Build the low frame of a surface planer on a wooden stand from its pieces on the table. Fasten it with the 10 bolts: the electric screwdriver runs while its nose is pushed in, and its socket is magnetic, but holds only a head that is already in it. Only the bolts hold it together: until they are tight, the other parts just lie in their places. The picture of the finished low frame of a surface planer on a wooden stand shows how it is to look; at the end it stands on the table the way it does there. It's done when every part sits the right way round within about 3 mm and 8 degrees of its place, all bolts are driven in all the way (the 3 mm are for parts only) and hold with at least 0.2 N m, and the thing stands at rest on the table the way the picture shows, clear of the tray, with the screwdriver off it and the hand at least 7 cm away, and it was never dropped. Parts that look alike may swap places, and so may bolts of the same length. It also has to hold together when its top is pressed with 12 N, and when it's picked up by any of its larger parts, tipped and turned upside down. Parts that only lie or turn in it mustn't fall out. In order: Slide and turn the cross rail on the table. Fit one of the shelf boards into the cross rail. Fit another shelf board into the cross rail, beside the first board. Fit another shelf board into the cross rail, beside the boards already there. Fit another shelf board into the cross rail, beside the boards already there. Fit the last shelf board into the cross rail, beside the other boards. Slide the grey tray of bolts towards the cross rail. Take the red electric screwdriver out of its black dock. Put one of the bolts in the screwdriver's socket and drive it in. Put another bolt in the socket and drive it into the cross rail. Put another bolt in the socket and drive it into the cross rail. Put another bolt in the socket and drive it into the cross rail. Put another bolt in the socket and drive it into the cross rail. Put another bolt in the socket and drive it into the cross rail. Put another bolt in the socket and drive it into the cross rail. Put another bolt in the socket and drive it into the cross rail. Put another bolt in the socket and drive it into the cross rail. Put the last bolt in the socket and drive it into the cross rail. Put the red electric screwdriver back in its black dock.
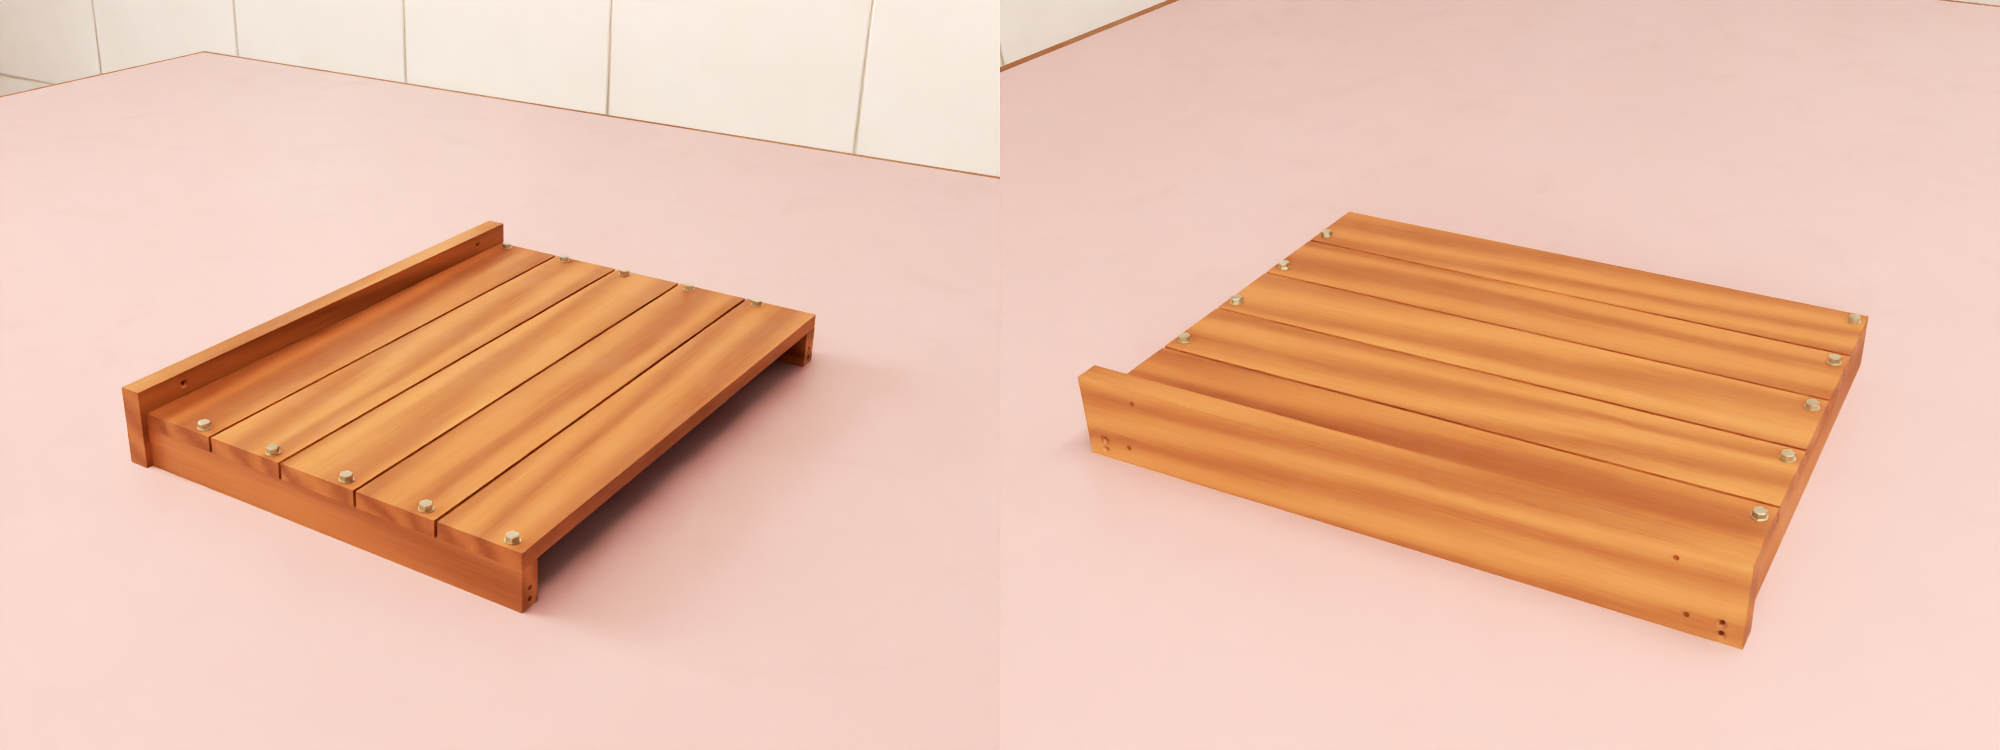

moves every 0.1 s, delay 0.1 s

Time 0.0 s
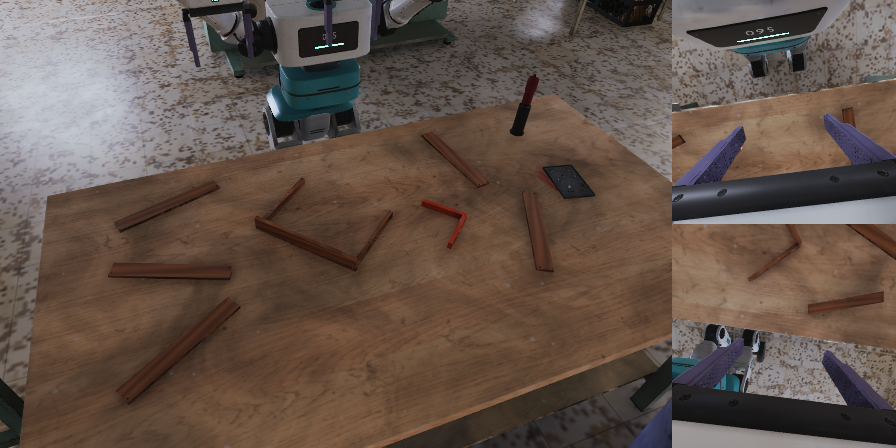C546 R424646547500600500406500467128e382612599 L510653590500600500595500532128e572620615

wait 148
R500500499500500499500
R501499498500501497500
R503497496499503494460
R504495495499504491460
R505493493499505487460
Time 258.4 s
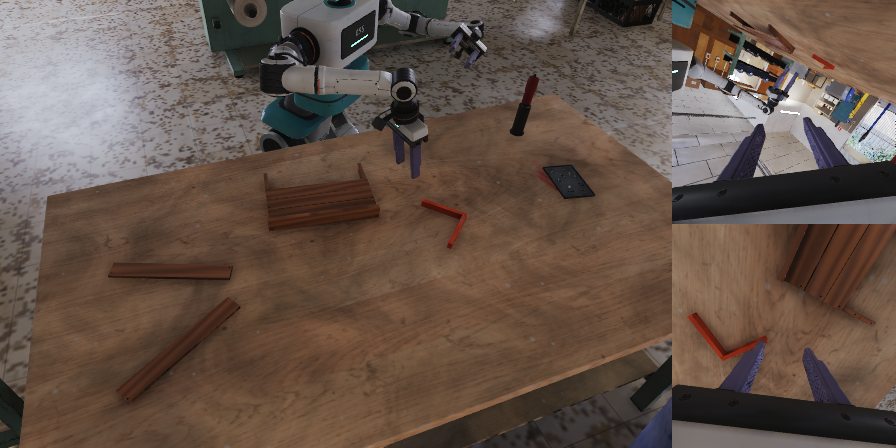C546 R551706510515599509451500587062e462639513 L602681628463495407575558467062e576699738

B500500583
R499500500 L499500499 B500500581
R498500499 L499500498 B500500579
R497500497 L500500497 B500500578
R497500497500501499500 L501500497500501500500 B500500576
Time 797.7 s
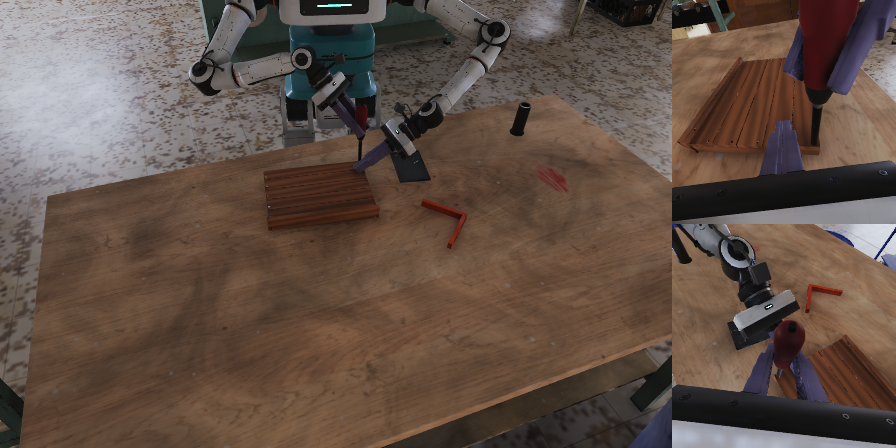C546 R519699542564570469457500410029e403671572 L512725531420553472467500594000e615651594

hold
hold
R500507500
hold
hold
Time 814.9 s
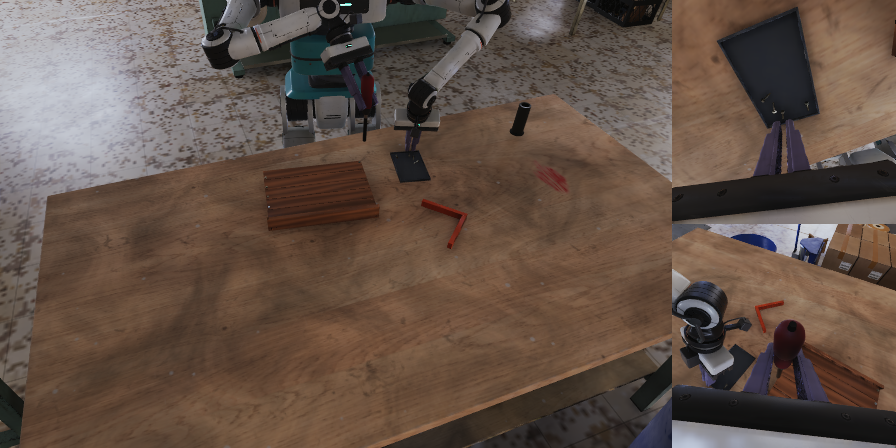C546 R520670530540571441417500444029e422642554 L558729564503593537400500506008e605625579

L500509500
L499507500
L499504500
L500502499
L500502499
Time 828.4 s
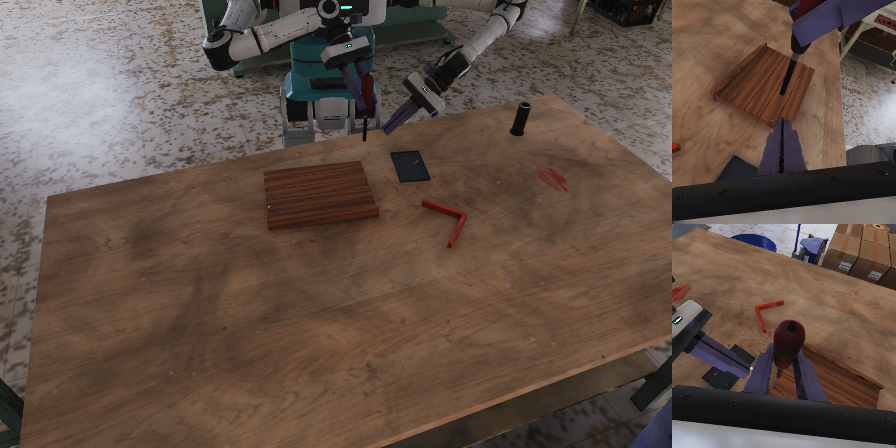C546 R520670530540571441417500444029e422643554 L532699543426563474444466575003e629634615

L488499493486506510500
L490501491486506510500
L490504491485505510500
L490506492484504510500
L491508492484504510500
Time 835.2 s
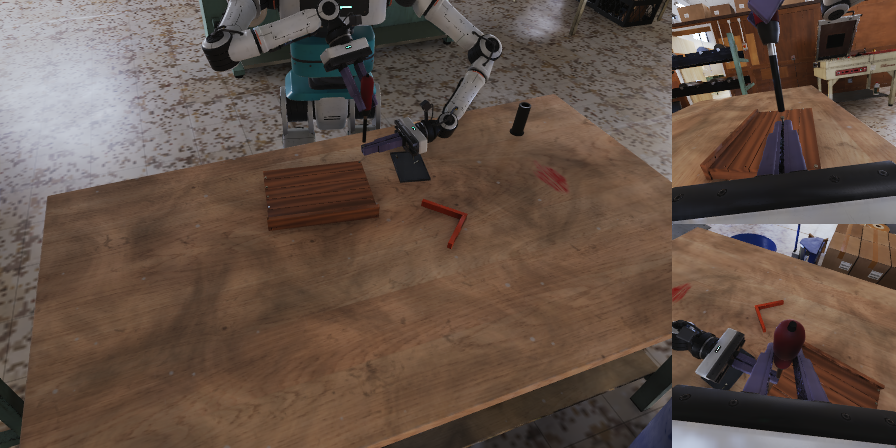C546 R520671530540570441417500444029e422643554 L517708532406510467467499594003e617670613

R498504500
R499503500
R500502500
R500501500
R500501499
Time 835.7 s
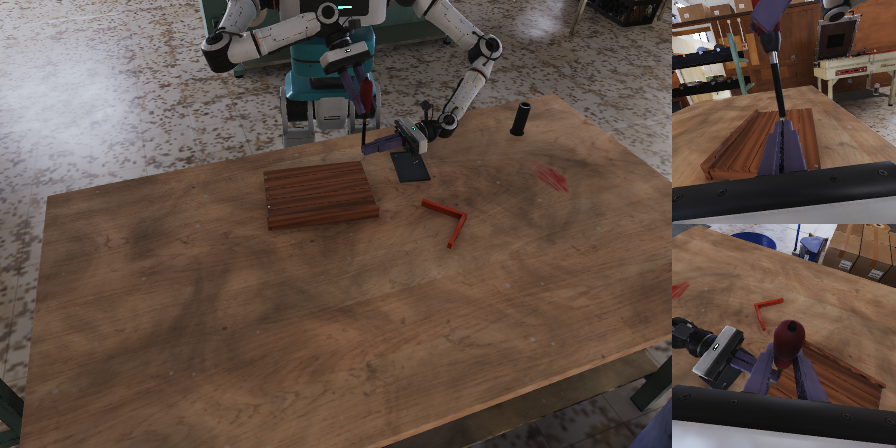C546 R519674530540571441417500444029e421644555 L517708532406510467467499594003e617670613

R500502499
R499503500 L500499500
R499503501
R500503501
R500503500
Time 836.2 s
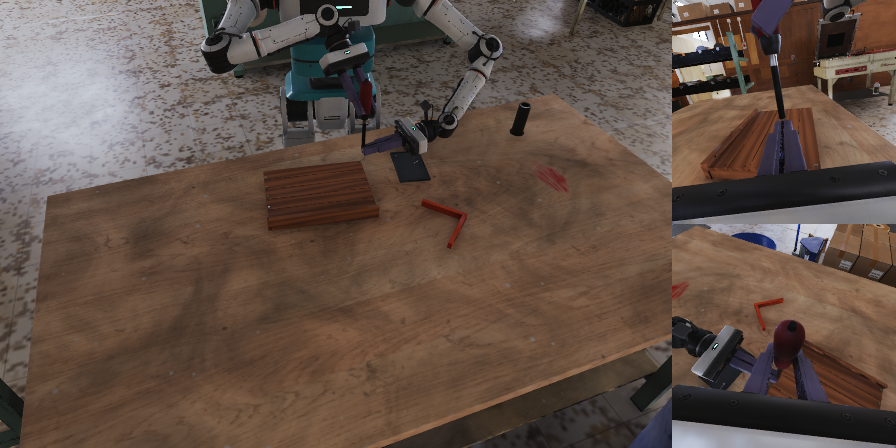C546 R519675530540570441417500444029e420645555 L517708532406511468467499594003e617670613

R500504500 L500498500499500501500
R500505500
R500505501
R500505501
R500506501
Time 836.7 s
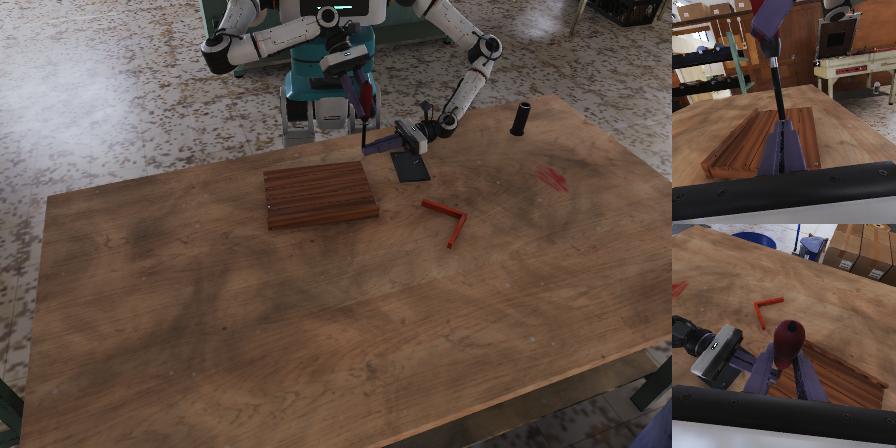C546 R519676530540570441417500444029e420645555 L517708532406511467467500594003e617670613

hold
R499505501
hold
hold
hold
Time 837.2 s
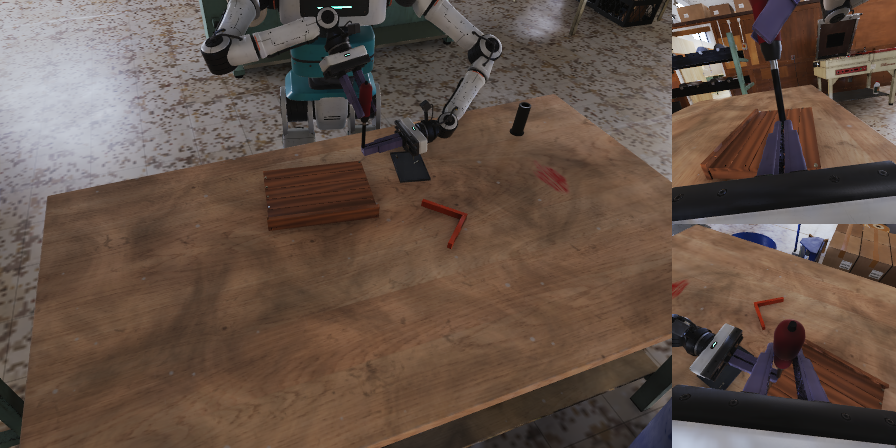C546 R519676530541569441417500444029e420646555 L517708532406510468468500595003e617670613

R500499500500500500500 L500500500500500500500
L502499500499501501509
hold
hold
hold
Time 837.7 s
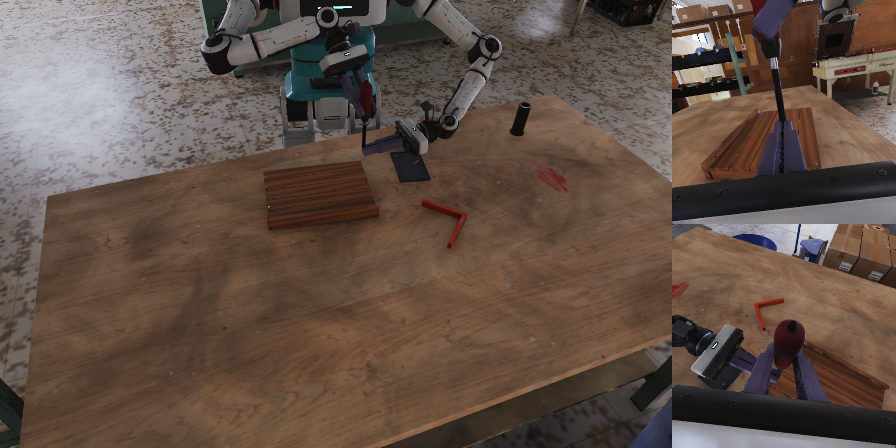C546 R519676530541569441418500443029e420646555 L517708532406510468468500595003e617671613

L500499500
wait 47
L500499500500500501514
hold
hold
hold
hold
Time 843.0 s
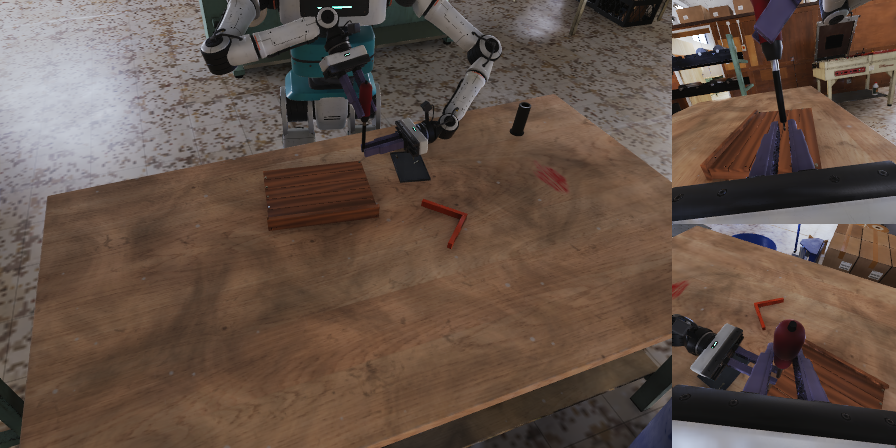C546 R519677530540570441417500444029e420646555 L517708532406510468468500595017e617671613

L502502502
L504501502
L507500501501500499500
L511501500501500498497
R500502501 L512502497502500495509
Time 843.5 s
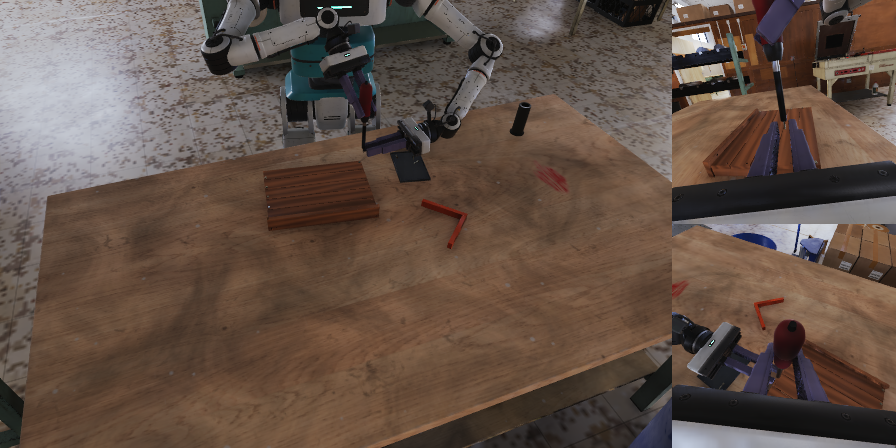C546 R519676530541570441417500444029e420646555 L519708532406511468468500595017e617670613

R500506501 L511503492503500492500
R500513500 L507504487504500489500
R501519499 L503507482505500486500
R502522499 L497511481505499485500
R501522499 L490514483505499485500
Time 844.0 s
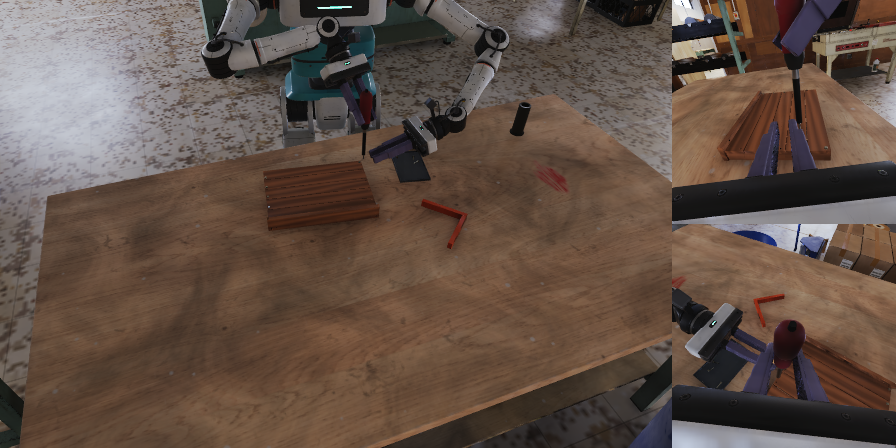C546 R520684530541569441417500444029e419649556 L523711526410531469468500595017e619662608

R501517500 L485516487505499486500
R500512501 L484519490504500488500
R499507501 L486520494503500491497
R499503501 L490519497502499495496
L494514499501499498509
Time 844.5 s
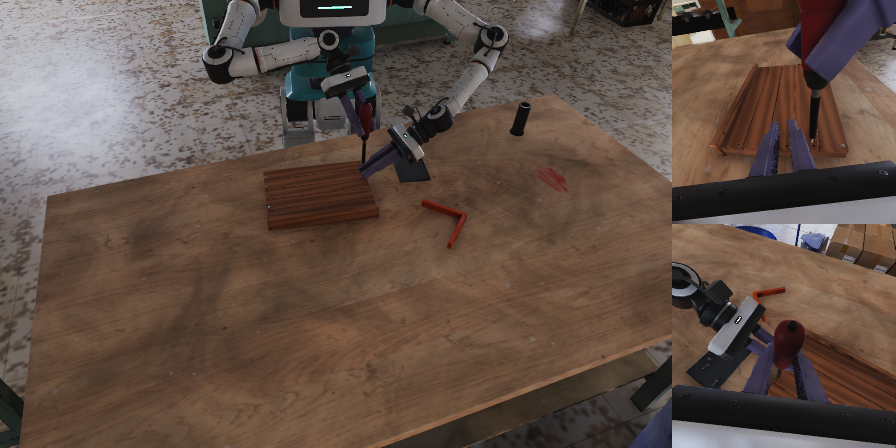C546 R520691530541569441417500444029e419653557 L515721520419551472467500594016e613655594

R500500501 L498511500500500499500
L499506500500500499497
L499503500500500500497
hold
hold
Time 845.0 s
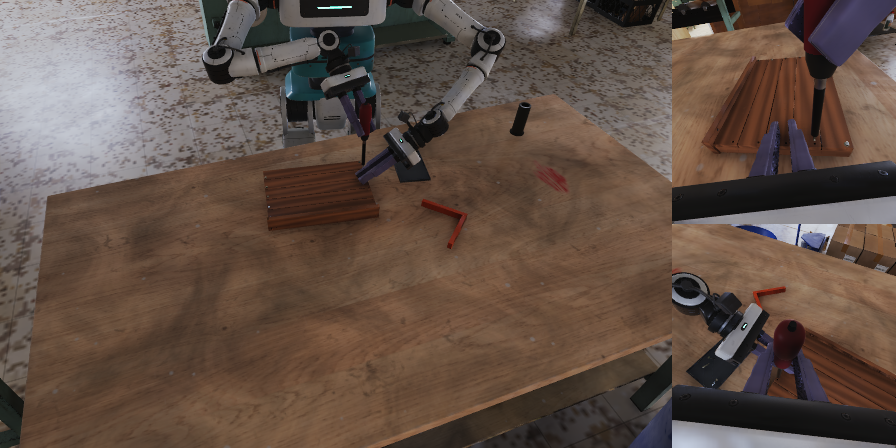C546 R520691530541569441417500444029e419654557 L514725520420552472467500594015e611657592

L500501501500500500497
hold
L500501500500500500497
hold
hold
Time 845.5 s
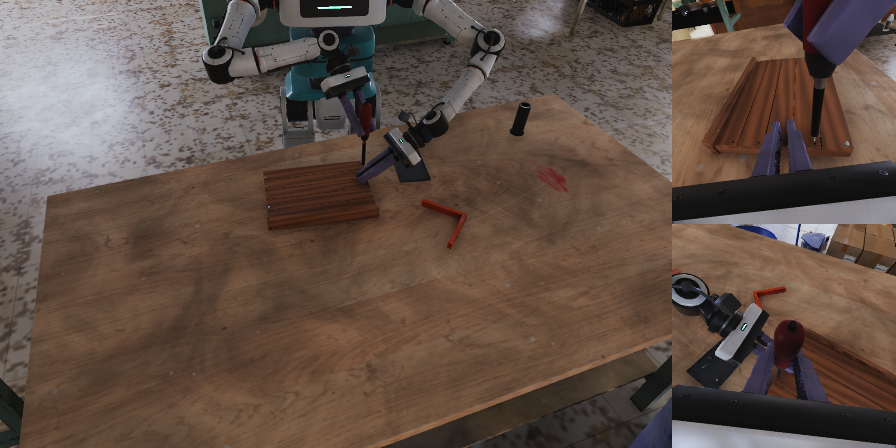C546 R520691530541569441417500444029e419654557 L514725520419552472467500594003e611657592

L501501500501500499497
L501501500501500499497
L500501501500500500500
hold
hold
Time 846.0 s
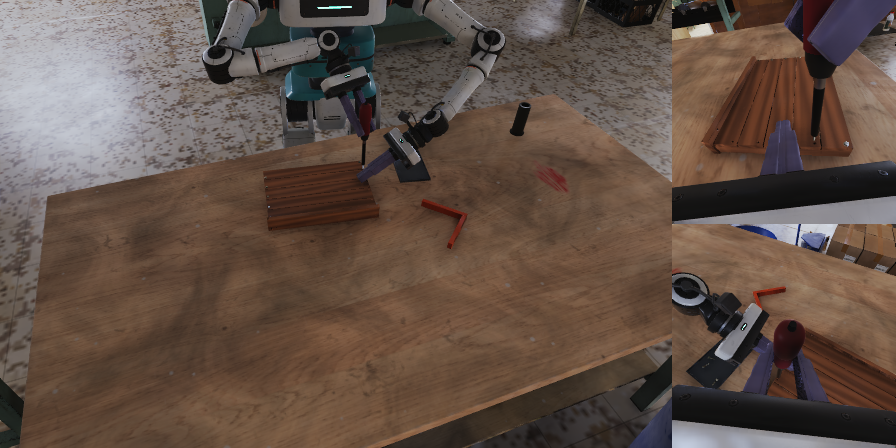C546 R520691530541569441417500444029e419654557 L514725520420552472467500594000e611657592

hold
hold
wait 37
R499501500
R499504501
R499505501
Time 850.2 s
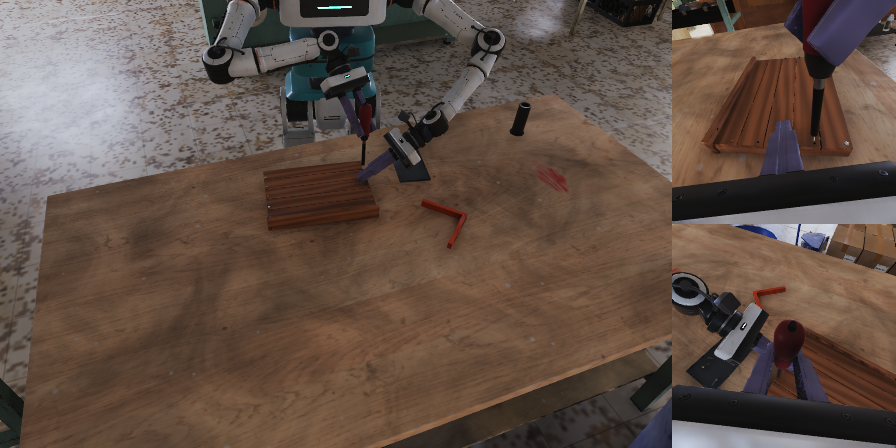C546 R519692530541569441417500444029e419654557 L514725520420552472467500594000e611657592

R499505501
R499505501
R500505501
R500503501
hold
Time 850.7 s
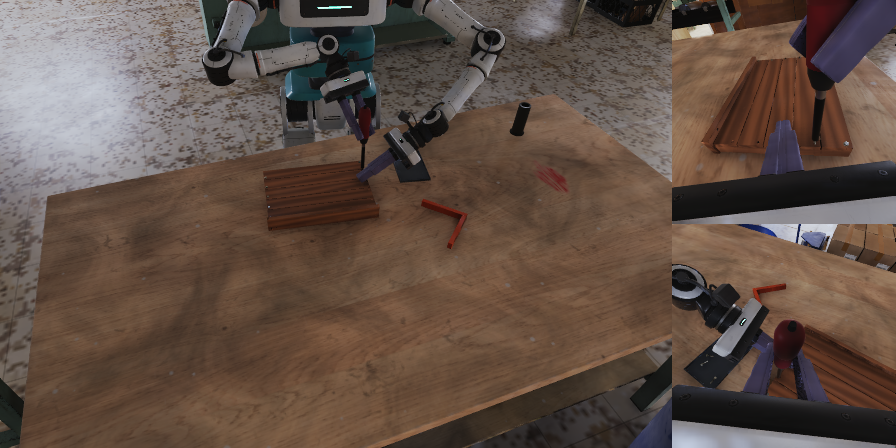C546 R519695530541569440417500444029e418655558 L514725520420552472467500594000e611657592

hold
hold
Re501490497
R500500500501500501500
hold
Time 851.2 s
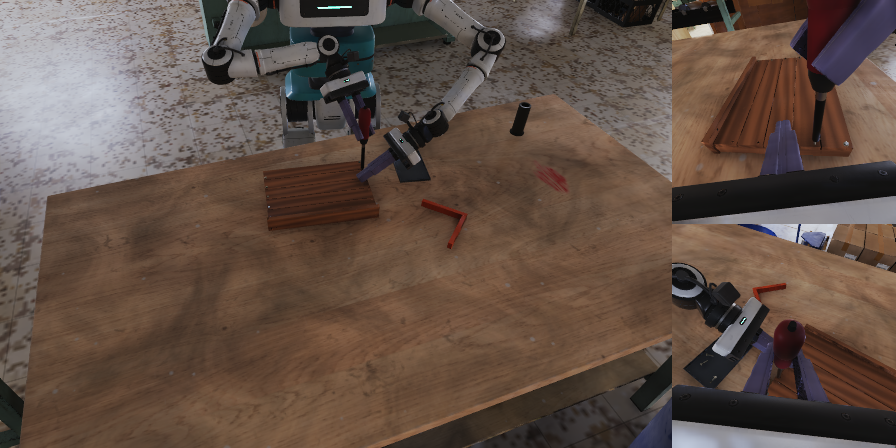C546 R519695531541569440417500444029e418654558 L514725520420552472467500594000e611657592

hold
hold
hold
hold
hold
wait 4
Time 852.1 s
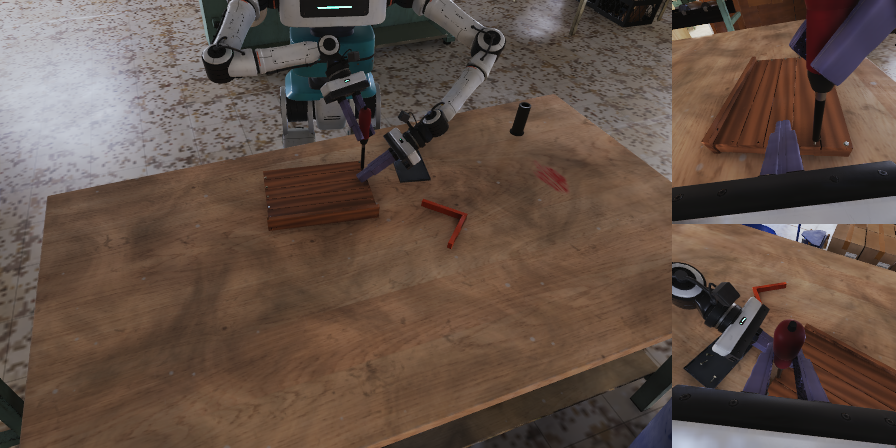C546 R519695530540570441417500444029e418653557 L514725520420552472467500594000e611657592

hold
hold
hold
R499500500
R499502500
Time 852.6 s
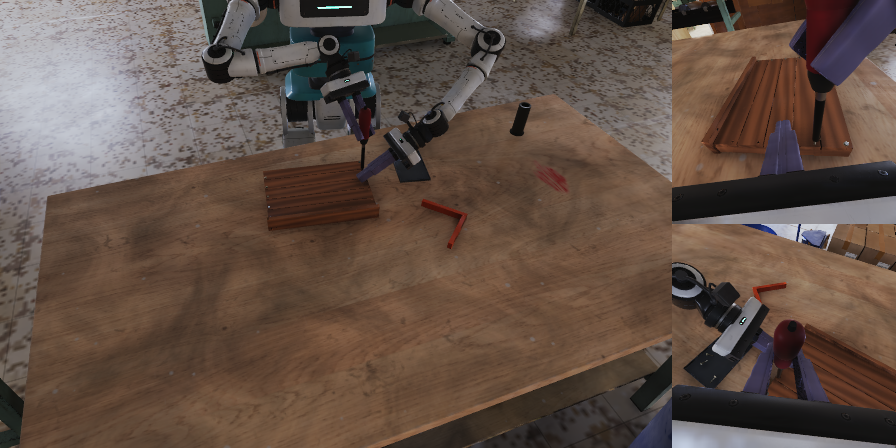C546 R519695530540570441417500444029e418653557 L514725520420552472467500594000e611657592

R500504500
R500504500
R500503501
R499504501
R499505500
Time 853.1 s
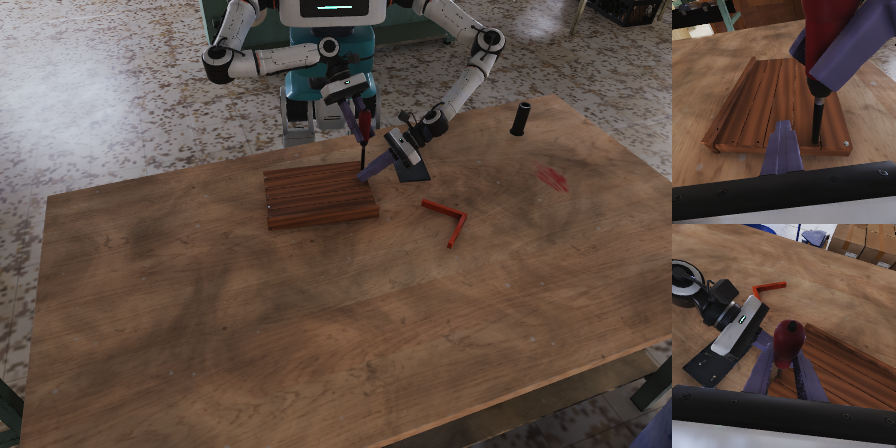C546 R519697530541569441417500444029e418654558 L514725520420552472467500594000e611657592

R499505500
R500505500
R500506500
hold
hold
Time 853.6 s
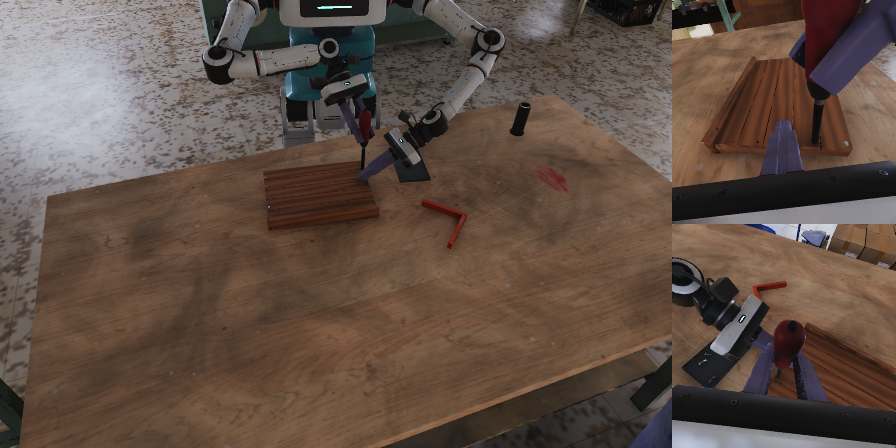C546 R519697530540569441417500443029e418654558 L514725520420552472467500594000e611657592

R499505500
hold
R499506500
hold
hold
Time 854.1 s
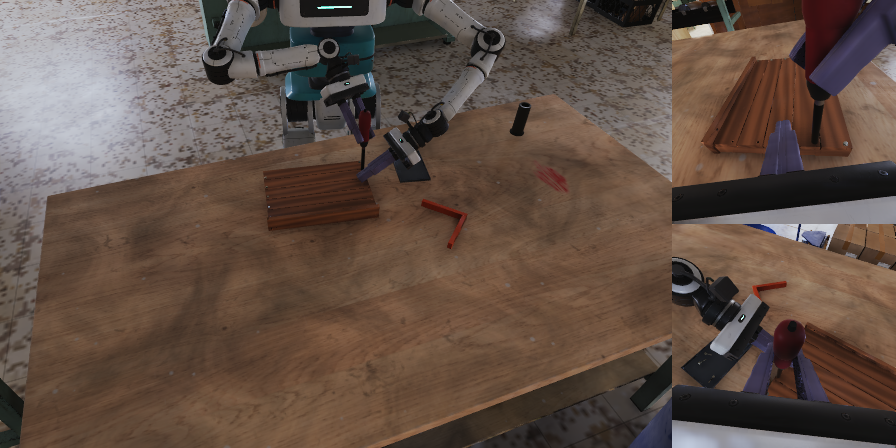C546 R519697530541569440418500443029e418654558 L514725520420552472467500594000e611657592

hold
R500506500
hold
hold
hold
